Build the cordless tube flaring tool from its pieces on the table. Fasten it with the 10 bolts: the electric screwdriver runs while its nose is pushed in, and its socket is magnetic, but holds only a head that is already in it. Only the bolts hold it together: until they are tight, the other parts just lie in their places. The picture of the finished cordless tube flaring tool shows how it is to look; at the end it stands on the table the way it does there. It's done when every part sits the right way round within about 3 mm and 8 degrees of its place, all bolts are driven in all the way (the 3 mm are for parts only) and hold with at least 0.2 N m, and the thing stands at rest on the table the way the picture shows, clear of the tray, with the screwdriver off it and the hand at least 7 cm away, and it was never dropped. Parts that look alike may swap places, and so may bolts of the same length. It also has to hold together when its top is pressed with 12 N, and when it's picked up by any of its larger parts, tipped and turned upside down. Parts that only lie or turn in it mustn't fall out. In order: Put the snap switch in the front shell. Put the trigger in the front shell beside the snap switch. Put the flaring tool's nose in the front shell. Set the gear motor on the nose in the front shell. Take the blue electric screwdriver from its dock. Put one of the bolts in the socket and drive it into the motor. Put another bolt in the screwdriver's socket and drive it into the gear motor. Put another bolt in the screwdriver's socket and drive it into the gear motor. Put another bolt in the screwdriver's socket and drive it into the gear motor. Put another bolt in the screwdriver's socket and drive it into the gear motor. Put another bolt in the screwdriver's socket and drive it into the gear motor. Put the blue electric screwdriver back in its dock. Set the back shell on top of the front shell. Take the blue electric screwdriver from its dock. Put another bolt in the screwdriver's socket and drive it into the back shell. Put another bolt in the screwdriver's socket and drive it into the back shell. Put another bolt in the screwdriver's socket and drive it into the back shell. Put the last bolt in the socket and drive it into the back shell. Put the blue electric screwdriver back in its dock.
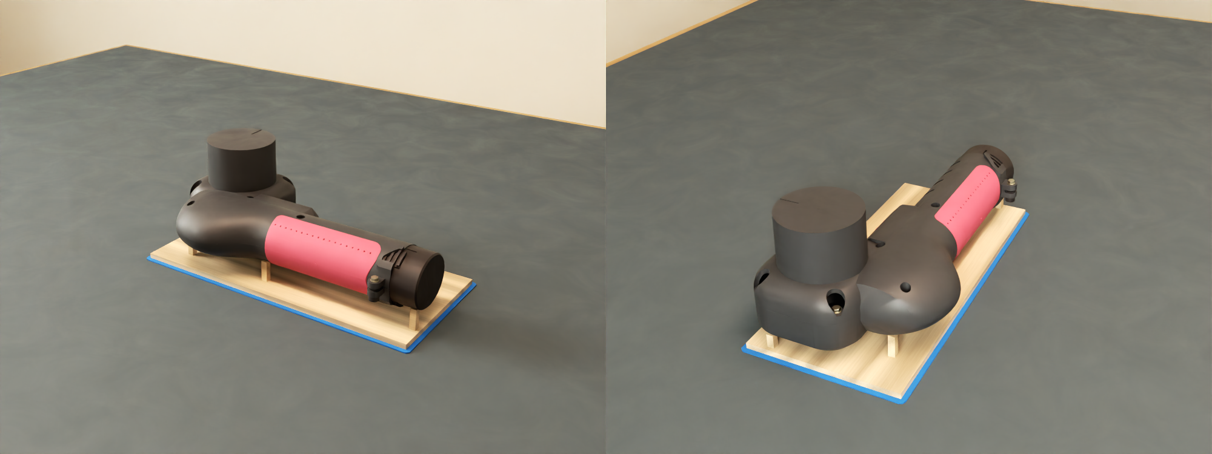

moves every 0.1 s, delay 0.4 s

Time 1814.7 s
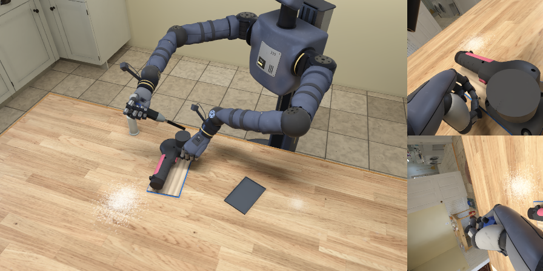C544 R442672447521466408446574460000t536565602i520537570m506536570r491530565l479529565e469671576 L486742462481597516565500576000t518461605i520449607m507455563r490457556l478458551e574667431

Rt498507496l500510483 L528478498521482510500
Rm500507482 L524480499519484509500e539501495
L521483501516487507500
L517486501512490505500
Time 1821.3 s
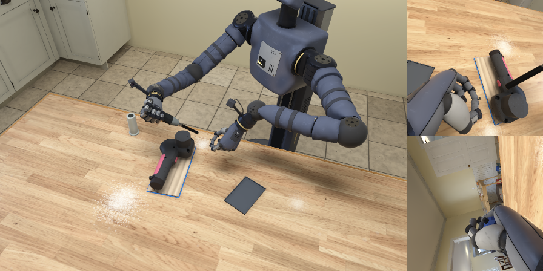C544 R461671454547429447465540415000t536566601i519538570m506536570r491530565l479529564e492717565 L508722462439564546526461589000t518461605i520449607m507455563r490457556l478458551e612669423

R508504500m500508482l500510485
R504502500
Ri502505484 L501499500
hold
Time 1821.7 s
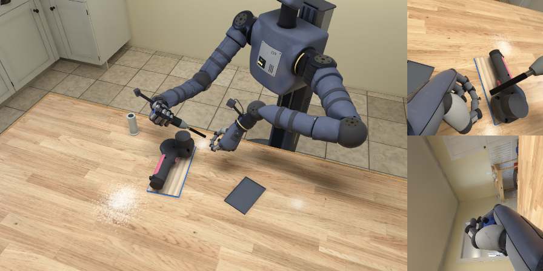C544 R468673457551423461471527408000t536565602i520538570m506536570r491530565l479529564e497721562 L508722462439564546526461588000t518461605i520449607m507455563r490457556l478458551e612669423

hold
hold
hold
hold
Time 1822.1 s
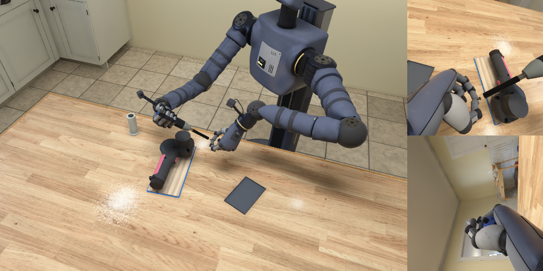C544 R470675457551423462471527408000t536565602i520538570m505536570r491530565l479529564e497722563 L508721462439564546526461589000t518461605i520449607m507455563r490457556l478458551e613669423

hold
hold
hold
Lt502491496
hold
hold
Ri501505484
Rr499515492
Rt498506495
hold
hold
hold
hold
Rt498505497
Rt498505498
Rr498515491
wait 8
Rr498515492
hold
L499499500
L496497500
L495496500
L496498501
L497498501
L498498501
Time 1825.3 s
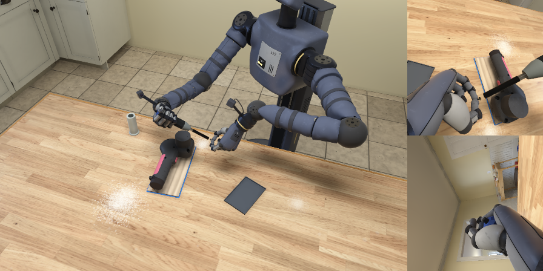C544 R470675457551423462471527408000t536565602i520538570m505536570r491530565l479529564e497722563 L507721462439564546526461589000t518461605i520449607m507455563r490457556l478458551e612669423

L499498501499499500500
L499498501496497500500
L499499501498499500500
L498500500505504500500
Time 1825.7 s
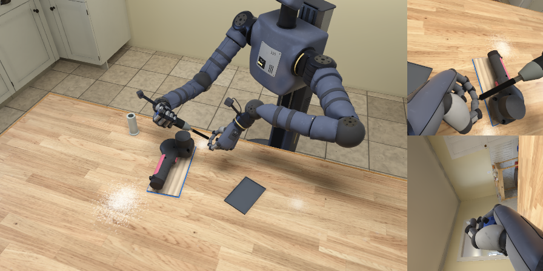C544 R470675457551423462471527408000t536565602i520538570m505536570r491530565l479529564e497722563 L506720462439564546526461588000t518461605i520449607m507455563r490457556l478458551e610669423

L499499499507504500500
L500498498500500501500
L501497499495497501500
L500497500495496500500
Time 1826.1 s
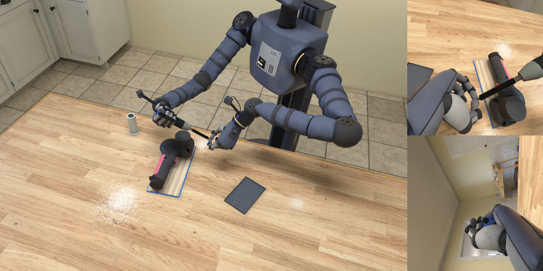C544 R470674457551423462471527408000t536565602i520538570m505536570r491530565l479529564e497722563 L505720463439565545525462589000t518461605i520449607m507455563r490457556l478458551e610669423

L500498501499499500500e497496500
L501499501506504500500i503512489
L501500500507505499500
R501499500500500500500 L499500500500501500500
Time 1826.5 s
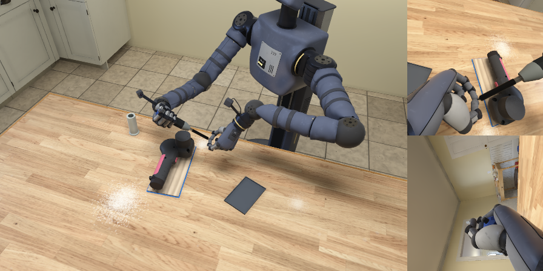C544 R470675457552423462471526408000t536565602i520538570m505536570r491530565l479529564e497722563 L505720462438565544525463589000t518462605i520449607m507455563r490457556l478458551e609669423

L498499500496497500500
Rt498505497 L498498501497498500500
R501499500l499510485
hold
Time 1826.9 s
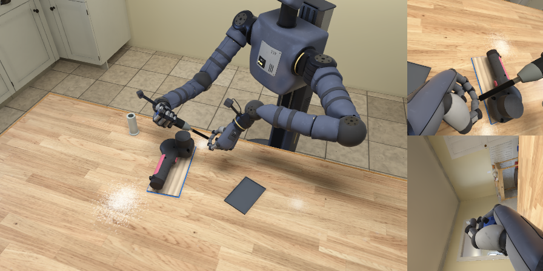C544 R470675457551423462471527408000t536565602i520538570m505536570r491530565l479529564e497722563 L506720462440563550528458586000t518462605i519449607m507455563r490457556l478458551e611668423

hold
Rr498515491l500510485 L500499501
hold
hold
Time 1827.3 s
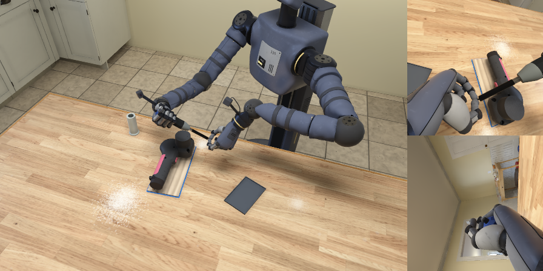C544 R470675457552423462471526408000t536565602i520538570m505536570r491530565l479529564e497721563 L505720462439564546526461589000t518462605i519449607m507455563r490457556l478458551e610668423

hold
hold
hold
hold
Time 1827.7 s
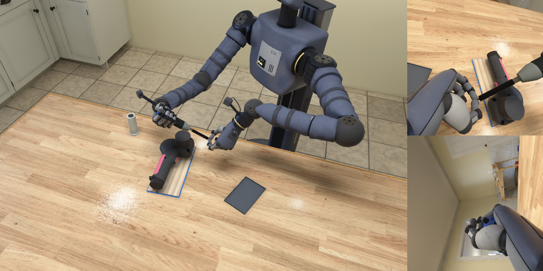C544 R470675457552423462471526408000t536565602i520538570m505536570r491530565l478529564e497721563 L505720462439564546526461588000t518462605i519449607m507455563r490457556l478458551e610668423

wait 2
L499500500t501492497i503511491
Lt500496499i501505496
Lt500501500i500499500
L500499501t500502500i500498500
Rr499515491 Lt501504501i500497500
Lt500505500i499496500
Lt500505500i499493500m500501504r500502502l500501501
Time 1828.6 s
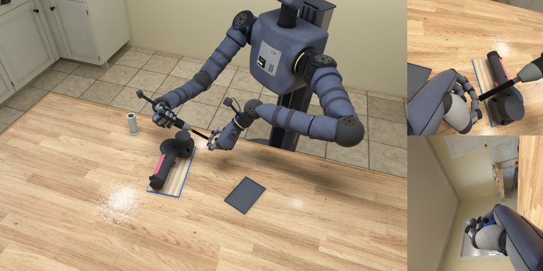C544 R470675457552423462471526408000t536565602i520537570m505536570r491530565l478529564e497721563 L505720462439564546526461588000t517462605i519449607m507455563r490457556l478458551e610668423

Lt500502500m500501506r500502506l500502505
Lt500500501i499496501m500500507r500500505l500501504
Lm500500506r500501504l501501506
Lm500500505r500500502
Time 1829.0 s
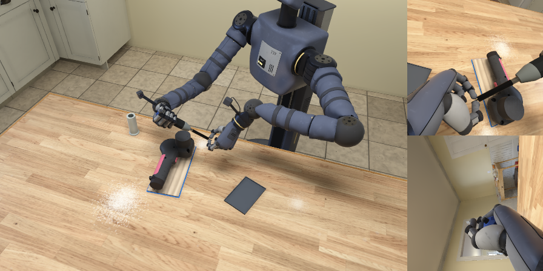C544 R470675457551423462471526408000t536565602i520538570m505536570r491530565l478529564e497722563 L505720462439564546526461588001t518466605i519445607m507455563r490457556l478458551e610668423

Lr500500502l501501504
Lr500500502l500500502
Rl501510485 Lm499500502r500500502
Rr498515492 Lr500500502l500500501
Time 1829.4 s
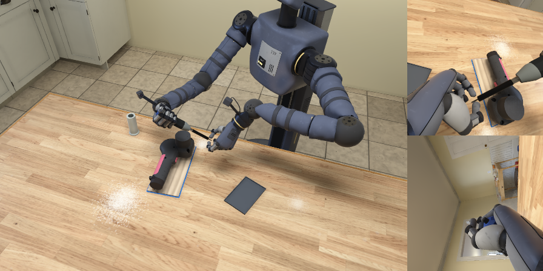C544 R470675457551423462471526408000t536565602i520538570m505536570r491530565l478529564e498722563 L505720462439564546526461588003t518467606i518440608m507456572r490460562l479461557e610668423

Lr500500502
Rl500510485
hold
hold
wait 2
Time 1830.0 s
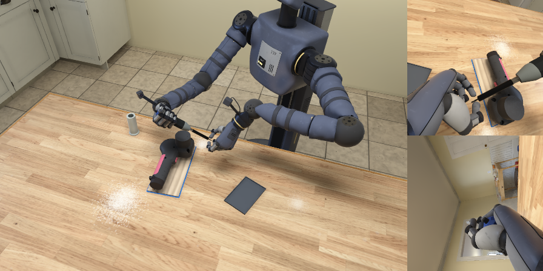C544 R470675457551423462471526408000t536565602i520538570m505536570r491530565l479529564e498722563 L505720462439564546526461588003t518467606i518440608m506457574r490459565l479461560e610668423

hold
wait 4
Rl499510485
Rr498515491
hold
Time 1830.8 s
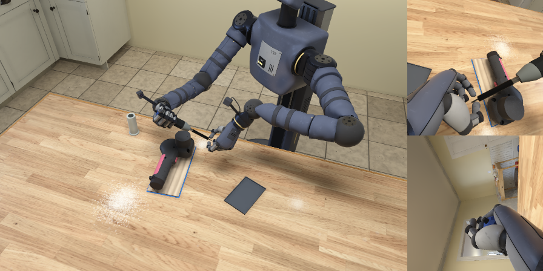C544 R470675457551423462471526408000t536565602i520538570m505536570r491530565l479529564e498722563 L505720462439564546526461588003t518467606i518440608m506457574r490459566l479461560e610668423

hold
hold
hold
Rm500508483l500510485
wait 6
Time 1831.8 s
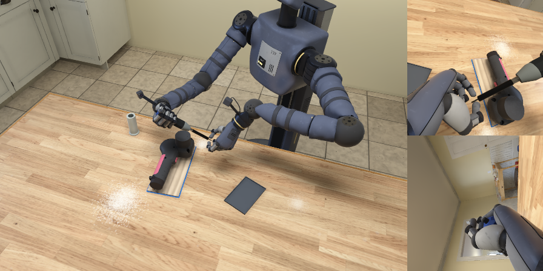C544 R470675457551423462471526408000t536565602i520538570m505536570r491530565l478529564e497722563 L505720462439564546526461588003t518467606i518440608m506457574r490459566l479461560e610668423

hold
hold
Rr499515491
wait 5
Ri501506485
hold
hold
hold
hold
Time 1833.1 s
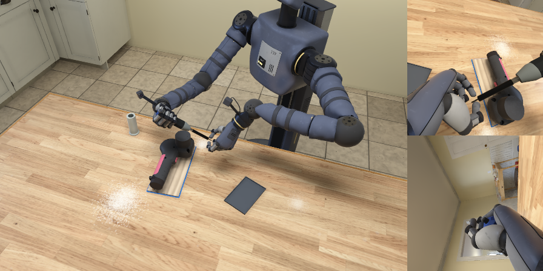C544 R470675457551423462471526408000t536565602i520538570m505537570r491530565l478529564e498722563 L505720462439564546526461588003t518467606i518440608m506457574r490459566l479461560e610668423

hold
R497495501500500501500 L504499499
R494491502500500503500m500507482 L509498498
R502491502501501511500e487493504 L511497497
R516494502502501520500r498515492 L509497497
R527495505502502527500l501510484 L505498498
R535496508502502532500 L502499499
R538497508502502534500
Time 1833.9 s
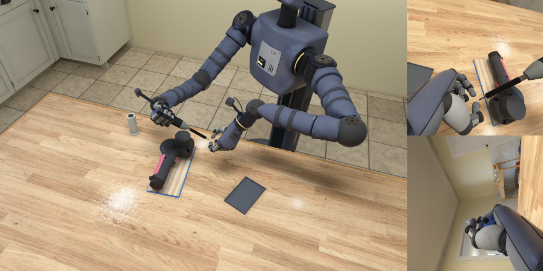C544 R470673457557428461468524408000t536565602i520538570m505536570r491530565l478529564e495719563 L508719461439564546526461589003t518467606i518440608m506457574r490459566l479461560e613669424

R537495508502502534500i501505484
R534496507502502531500
R530500505502502527500l500510485e484486515
R520509503501501517500r498515491
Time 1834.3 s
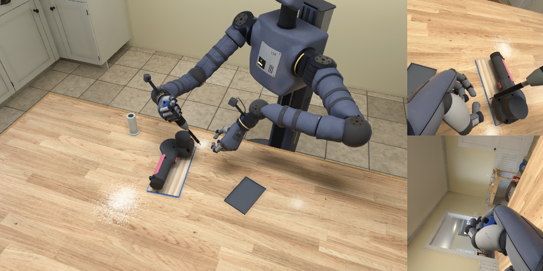C544 R485672460582461458458509410000t536565602i520538570m505536570r491530565l479529564e489718570 L509719461439564546526461588003t518467606i518440608m506457574r490459566l479461560e615669424

R508518501501500508500
R501520500
R500514500500500501500
R501507500
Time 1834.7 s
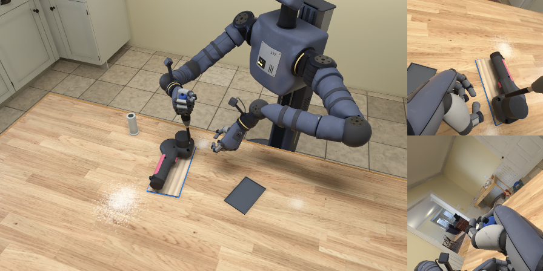C544 R498675462589495455455493411000t536565602i520538570m505536570r491530565l479529564e483714575 L509719461439564546526461588003t518467606i518440608m506457574r490459566l479461560e615669424

hold
Rl499510485
hold
hold
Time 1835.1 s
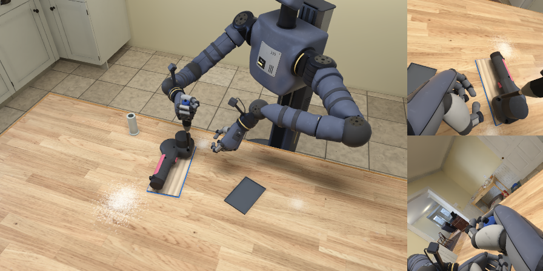C544 R498682462589497455455493411000t536565602i520538570m505536570r491530565l479529564e485717576 L509719461439564546526461588003t518467606i518440608m506457574r490459566l479461560e615669424

hold
hold
hold
Rl500510485
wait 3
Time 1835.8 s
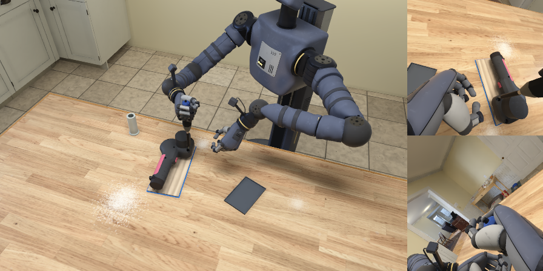C544 R498682462589497455455493411000t536565602i520538570m505536570r491530565l478529564e486717576 L509719461439564546526461588003t518467606i518440608m506457574r490459566l479461560e615669424

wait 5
Ri502505484
hold
hold
hold
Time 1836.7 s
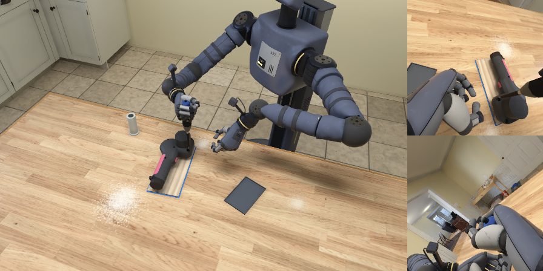C544 R498682462589497455455493411000t536565602i520538570m505536570r491530565l478529564e486717576 L509719461439564546526461588003t518467606i518440608m506457574r490459566l479461560e615669424

hold
Ri501505484r499515491
hold
hold
hold
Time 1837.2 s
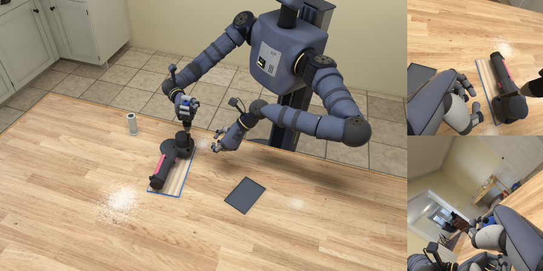C544 R498682462589497455455493411000t536565602i520538570m505536570r491530565l478529564e486717576 L509719461439564546526461588003t518467606i518440608m506457574r490459566l479461560e615669424

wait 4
Rm501508482
hold
Rr498515491l501510485
hold
hold
hold
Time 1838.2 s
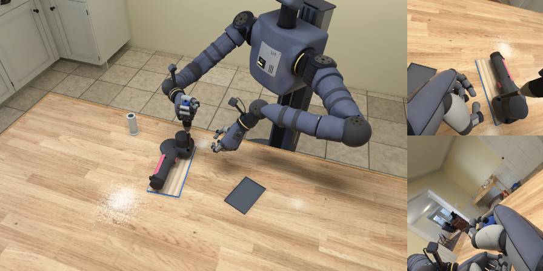C544 R498682462589497455455493411000t536565602i520538569m506536570r491530565l478529564e486717576 L509719461439564546526461588003t518467606i518440608m506457574r490459566l479461560e615669424

Rl500510485
Rm500507482
hold
Rt499505497
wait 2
Rl499510485
